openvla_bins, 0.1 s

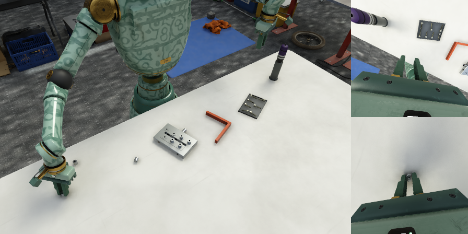R -418 277 954, -5 84 54, -98 -15 14, 15. L 390 -332 1175, 0 67 74, -63 58 -52, 24. Base. Camera 911, 0 -67 -74

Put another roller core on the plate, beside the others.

128 126 126 128 128 128 1 128 128 128 128 128 128 56 128 128 128
